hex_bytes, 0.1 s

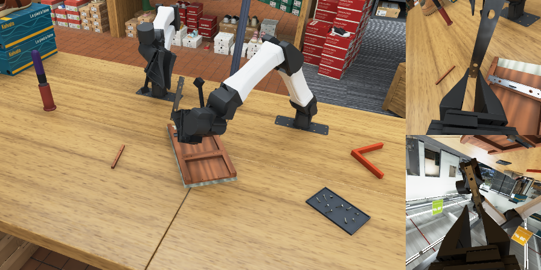R -108 542 1016, 53 13 -84, 73 43 53, 23. L -67 592 919, -70 47 54, 72 50 49, 17. Camera 725, 2 59 81, 100 -3 0

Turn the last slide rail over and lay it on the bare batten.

800800800800800800B3182280382B7FE8427B0E72
